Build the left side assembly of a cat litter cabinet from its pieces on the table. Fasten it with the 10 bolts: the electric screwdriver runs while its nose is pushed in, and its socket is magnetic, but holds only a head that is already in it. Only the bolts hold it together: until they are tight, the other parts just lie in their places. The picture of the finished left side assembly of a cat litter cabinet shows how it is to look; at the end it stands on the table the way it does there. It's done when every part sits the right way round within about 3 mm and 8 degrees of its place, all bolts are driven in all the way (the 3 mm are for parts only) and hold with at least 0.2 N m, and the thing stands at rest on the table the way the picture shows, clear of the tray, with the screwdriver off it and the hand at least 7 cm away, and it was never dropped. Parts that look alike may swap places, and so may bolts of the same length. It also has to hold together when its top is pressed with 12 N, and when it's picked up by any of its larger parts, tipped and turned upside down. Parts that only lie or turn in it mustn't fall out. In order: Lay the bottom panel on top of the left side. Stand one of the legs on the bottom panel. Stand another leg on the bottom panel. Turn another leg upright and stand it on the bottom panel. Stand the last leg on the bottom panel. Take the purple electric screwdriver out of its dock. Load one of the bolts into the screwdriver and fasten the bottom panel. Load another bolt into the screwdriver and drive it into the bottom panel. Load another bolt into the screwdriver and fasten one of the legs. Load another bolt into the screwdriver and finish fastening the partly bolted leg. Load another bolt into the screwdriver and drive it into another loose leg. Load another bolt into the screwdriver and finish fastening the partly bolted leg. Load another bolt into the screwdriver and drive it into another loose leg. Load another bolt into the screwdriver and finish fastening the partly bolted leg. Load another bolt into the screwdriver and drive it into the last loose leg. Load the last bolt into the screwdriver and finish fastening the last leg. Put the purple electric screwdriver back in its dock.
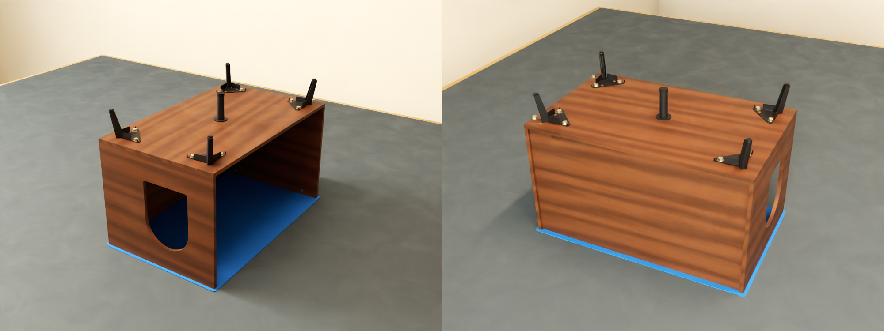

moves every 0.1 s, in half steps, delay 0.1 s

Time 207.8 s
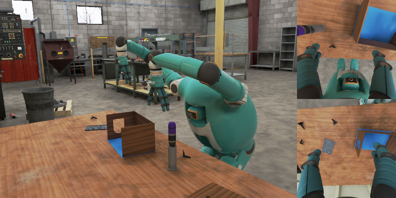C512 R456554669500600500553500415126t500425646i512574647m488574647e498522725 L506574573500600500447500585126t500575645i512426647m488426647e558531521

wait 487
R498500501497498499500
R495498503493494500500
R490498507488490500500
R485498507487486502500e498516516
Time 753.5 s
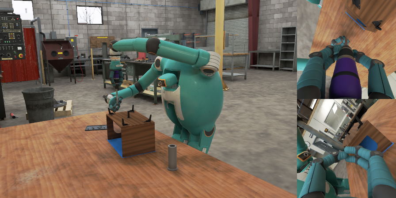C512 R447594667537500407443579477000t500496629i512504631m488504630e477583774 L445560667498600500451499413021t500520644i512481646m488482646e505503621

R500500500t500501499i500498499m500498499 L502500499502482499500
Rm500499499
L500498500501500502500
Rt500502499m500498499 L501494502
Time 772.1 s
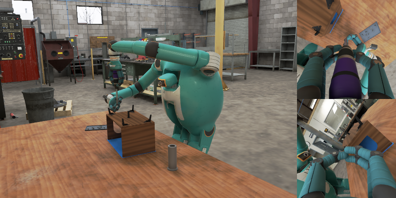C512 R447594667537500407443579477000t500496629i512504631m488504630e476583774 L445560667501600502416500555021t500520644i512481646m488482646e504508621

Rt500492501i500507500m500507501
Ri500507500
Ri500504500 L500498500
Rm500502500
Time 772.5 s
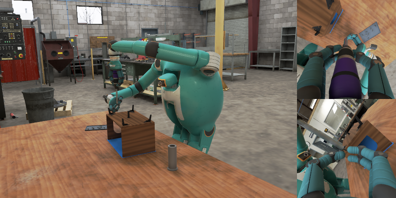C512 R447594667537500407443579477005t500488630i512511631m488510631e477583774 L445560667501600502416499555021t500520644i512481646m488482646e504508621

hold
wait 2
L500492500
L500480500
L500470500
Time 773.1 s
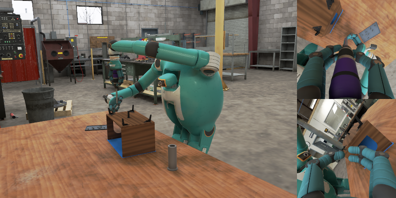C512 R447594667537500407443579477007t500488630i512512631m488512631e477583774 L445559667501600502416500555021t500520644i512481646m488482646e504508621

L500464500
L502468496500498500500
L504476483500490500500
R497502507 L506486465502482499500
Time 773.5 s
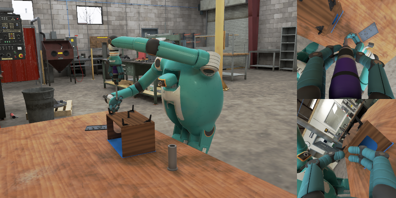C512 R447594667537500407443579477007t500488630i512512631m488512631e477583774 L445552666500600502416499553021t500520644i512481646m488482646e505505622

R491502520502500499500 L510492446502474499500
R484502534507500493500 L512498435500468500500
R477506546519502481500 L512498430500464500500
R473510544530504466500e482446531 L514498429499462498500
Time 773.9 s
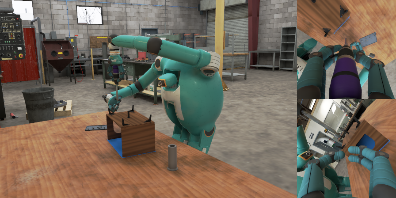C512 R444595672537502407446582480007t500488630i512512631m488512631e477581776 L447551655500600502406499535021t500520644i512481646m488482646e506503611

R475512531544508450500 L514498429499462498500
R473514517555514441500 L514498429500462500500
R474514512560520437500 L515496428500464500500
R476514511558524439500 L515496428500464500500
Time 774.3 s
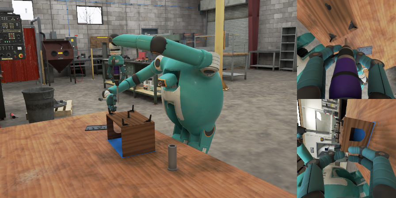C512 R438598678534520408481597514007t500488630i512512631m488512631e471568781 L450551639499600502400499507021t500520644i512481646m488482646e511502597

R477514512555528438500 L514496429500462500500
R479516511553534439500 L513498427499462498500
R478514510555538441500 L513498427501464497500
R478514510554542444500 L514500429500464500500
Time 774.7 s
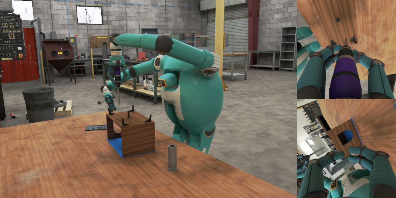C512 R433602680529543414531581551007t500488630i512512631m488512631e465553782 L453551624499600502402500480021t500520644i512481646m488482646e517501586

R477514508552548447500 L515500428500464500500
R478516507550552448500 L515502428500464500500
R478516510548556450500 L515500428500462500500
R478516510546560453500 L514500429499462498500
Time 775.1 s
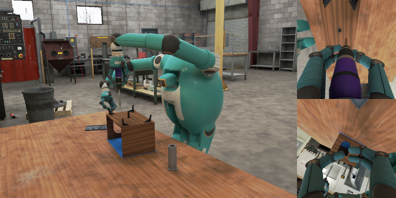C512 R428606682521564426575538554007t500488630i512512631m488512631e460541780 L456552608499600502411500454021t500520644i512481646m488482646e523501576

R477516508545562456500 L510496431499464498500
R477516508544566457500 L510496431500464500500
R477516508543570463500 L512498430500464500500
R479516509540572467500 L515500428500462500500
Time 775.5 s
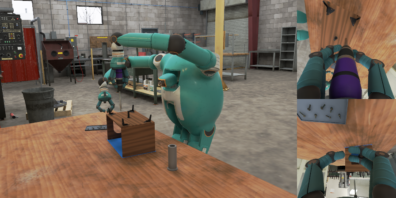C512 R423610685513580442598497518007t500488630i512512631m488512631e456533775 L459551593498600502427500431021t500520644i512481646m488482646e529501570

R478516507538574471500 L515498428500462500500
R476516506536578474500 L514494429498464501500
R477516508534580478500e479484464 L512496430498464501500
R478518507532582484500 L510498434500464500500
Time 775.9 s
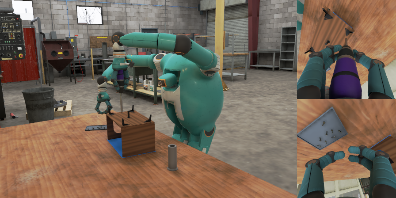C512 R418614687504592461590480461007t500488630i512512631m488512631e452530769 L462551578498600501449500414021t500520644i512481646m488482646e535502565

R478518507530582488500 L511502443500468500500
R478526507528582491500 L508514457499478498500
R477532508524580496500 L502532477500488500500
R480544506519566500500 L500542493
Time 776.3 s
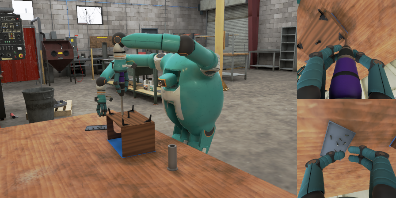C512 R413619689495598483550488414007t500488630i512512631m488512631e447529761 L463554567498600500467500406021t500520644i512481646m488482646e539503562

R489556505513544501500 L500542500500498500500
R497560502507524500500 L501530502
R499552503 L501514502
R499536503
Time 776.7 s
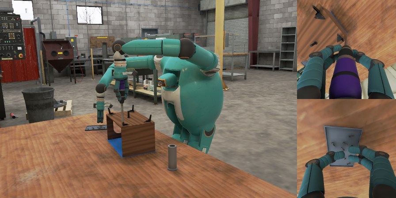C512 R410630690491599493523495403007t500488630i512512631m488512631e444535753 L463562566498600501469500405021t500520644i512481646m488482646e539506560

R501518502
hold
hold
hold
hold
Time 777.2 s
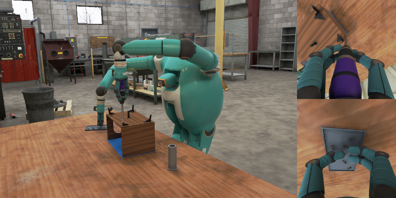C512 R410634690491599493523495403007t500488630i512512631m488512631e444538752 L463562566498600501469500405021t500520644i512481646m488482646e539507560

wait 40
R500504500 L501500502
R499512498500502500500 L506504506
R498518497498504501500 L510506508
R501518497 L509506506
R500514500 L505504504
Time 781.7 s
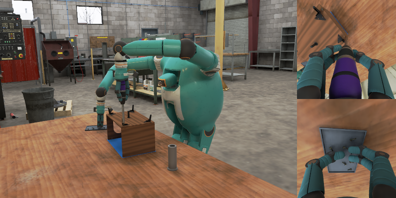C512 R410636690491599493522495403007t500488630i512512631m488512631e444539752 L465563567498600501469500405021t500520644i512481646m488482646e540507559

R500514500 L501502502
R500512500 L500502500
L500500500
hold
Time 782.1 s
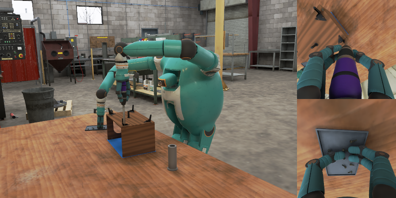C512 R410638690490599492521495402006t500488629i512512631m488512631e444541751 L465564568498600501469500405021t500520644i512481646m488482646e541507559

hold
Ri500500501
Rt500499501
hold
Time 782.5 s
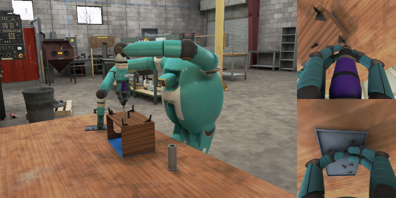C512 R410638690490599492521495402006t500488629i512512630m488511630e444541751 L465564568498600501469500405021t500520644i512481646m488482646e541507559

Rt500498501
hold
Ri500500502
hold
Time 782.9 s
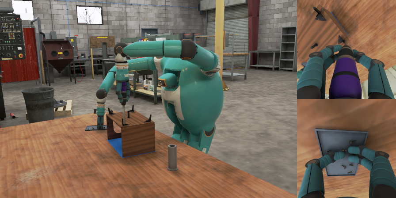C512 R410638689490599492521495402006t500488629i512511630m488511630e444541751 L465564568498600501469500405021t500520644i512481646m488482646e541507559

hold
hold
Ri500501502
L501500502
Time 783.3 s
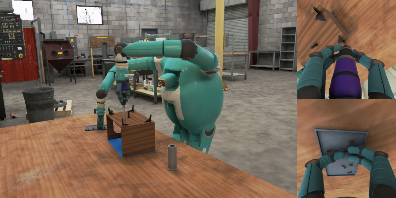C512 R410638689490599492521494402007t500487629i512511630m488511630e444541751 L465564568498600501469500405021t500520644i512481646m488482646e541507559

Ri500502502 L501502502
L500504500
Rt500499502
L498504501
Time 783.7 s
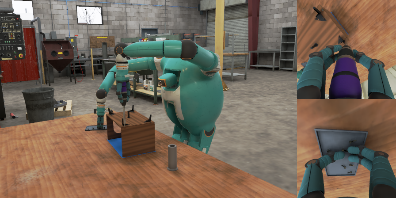C512 R410638689490599492521494402007t500487629i512511630m488511630e444541751 L465565568498600501469500405021t500520644i512481646m488482646e541508559

hold
Ri500502502
L500498500
hold
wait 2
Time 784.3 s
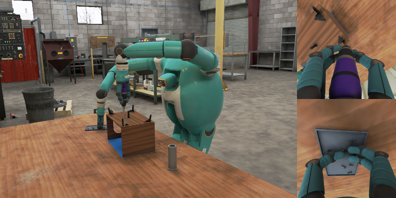C512 R410638689490599492521495402007t500487629i512511630m488511631e444541751 L465566568498600501469500405021t500520644i512481646m488482646e541508559

Ri500503502
Rt500498501
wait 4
Ri500503503
hold
L498500501
L500504500
L500504500
L500502500
L498500501500512500500
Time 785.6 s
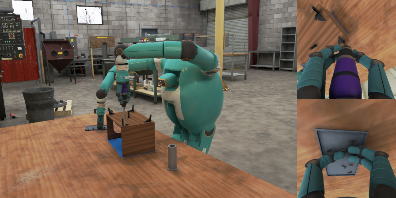C512 R410638689490599492521494402007t500487630i512511630m488511631e444541751 L465566568498600501469500405021t500520644i512481646m488482646e541508559

L497500499500534500500
L499500498
L501502497500488500500e503492501
L502502499498456501500
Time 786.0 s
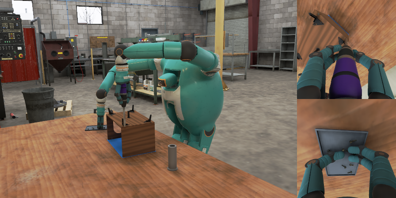C512 R410638689490599492521494402007t500487630i512511631m488511631e444541751 L465566568498600501456500410021t500520644i512481646m488482645e540509559

Rt500499501 L501500502498444501500
hold
Ri500504503 L497500499499512498500
L496500498499546498500
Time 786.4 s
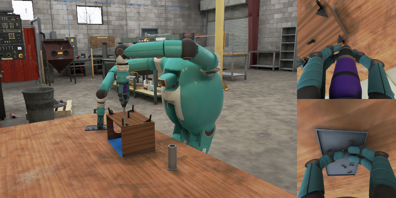C512 R410638689490599492521494402007t500487630i512511631m488511631e444541751 L466566568497600500482500402021t500520644i512481646m488482645e541507559

L497500499500556500500
L499500498
L500500500500488500500
L500500500500468500500
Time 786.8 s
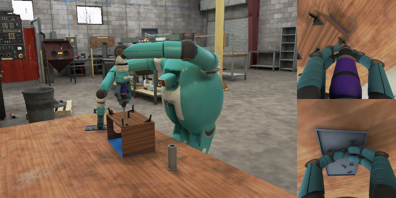C512 R410638690490599492521494402007t500487630i512512631m488511631e444541751 L465566568498600501456500410021t500520644i512481646m488482645e541508559

Rt500500501 L500500500498478501500m500521491
hold
hold
hold
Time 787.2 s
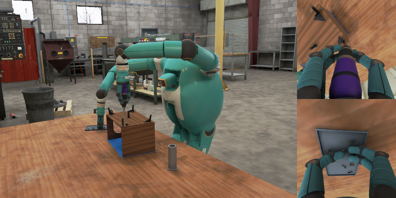C512 R410638690490599492521495402007t500488630i512512631m488511631e444541751 L465566568497600501469500405021t500520644i512481646m488482646e541508558

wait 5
Rt500499500 L499502498
Ri500503502 L499506498
L499508498
L500510500t500471486
hold
L499510498
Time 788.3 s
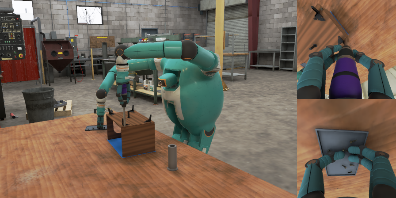C512 R410638690490599492521494402007t500487629i512512630m488511631e444541751 L465567568497600501469500405021t500520644i512481646m488482645e541508558

Ri500502503
Li500526489
Li500526488
hold
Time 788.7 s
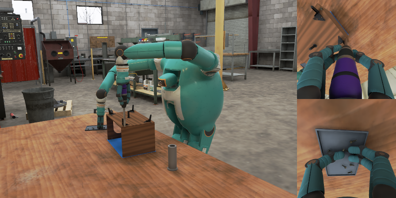C512 R410638690490599492521494402008t500487629i512512630m488511631e444541751 L465567568497600501469500405021t500519644i512480646m488482645e541508558

hold
Le498512497
L500510500
Rt500501501i500501503m500499500
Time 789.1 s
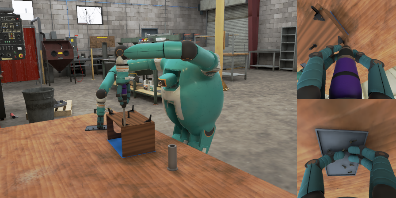C512 R410638690490599492521494402008t500487629i512512631m488511631e444541751 L465567568497600501469500405021t500519644i512481646m488482645e541509558

Rt500501499i500499500
Rt500503498i500498499m500497499
Rt500505497i500496498m500496498 L499510498
L499510498
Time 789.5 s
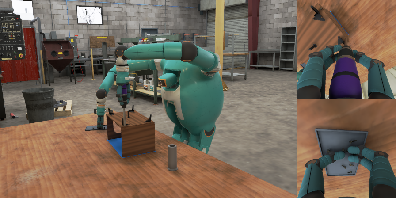C512 R410638689490599492521494402005t500488629i512511630m488510630e444541751 L465567568497600501469500405021t500519644i512481646m488482645e541510558

Rt500503499i500497500
Ri500498500m500498499
Rt500502500m500498500 L499510498
Ri500499500 L499512498
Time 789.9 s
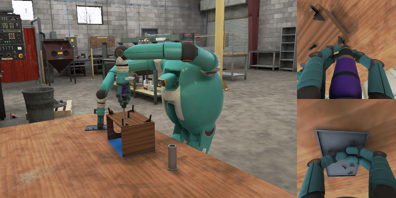C512 R410639690490599492521495402000t500492627i512507628m488507629e444541751 L465568568497600501469500405021t500519644i512481646m488482645e541510558

Rt500502500i500498500m500498500
hold
R499500498t500502500m500498500
Rt500500501i500500501m500500501 L500512500
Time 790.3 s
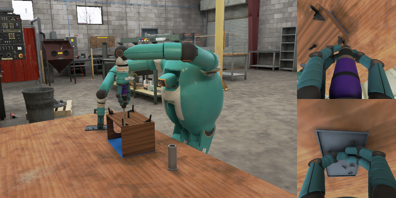C512 R410639690490599492521495402000t500494627i512505628m488505629e444541751 L465568568498600501469500405021t500519644i512480646m488482645e541510558

R499498498
R499494498i500499501m500499500
R500490500t500501500
R500486500t500502499i500498500
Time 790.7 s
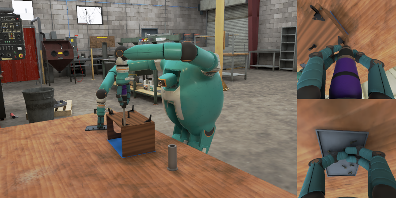C512 R410638690490599492521495402000t500494628i512505629m488505630e444541751 L465568568498600500469500405021t500519644i512481646m488482645e541510558

R499482498m500498499 L499512498
R498478497m500499500
R499484498e499484498
Rm500499500
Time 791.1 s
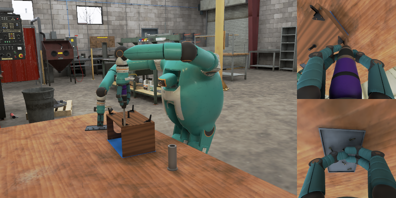C512 R410634690490599492521495402000t500494628i512504630m488504629e444539752 L465568568498600500469500405021t500519644i512481646m488482645e541510558

hold
R500502500502500499500
L499512498
hold
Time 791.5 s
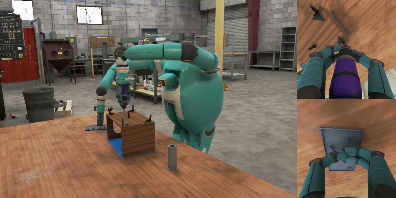C512 R410634690491599493521495402000t500494628i512504630m488504630e444537752 L465568568498600500469500405021t500519644i512481646m488482645e541510558

hold
hold
hold
L502512499
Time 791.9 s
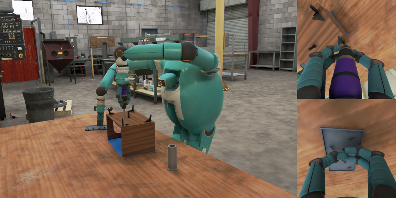C512 R410634690491599493521495402000t500494628i512504630m488504630e444537751 L465568568498600501469500405021t500519644i512480646m488482645e541510558

hold
Lt500471485
L499512498
hold
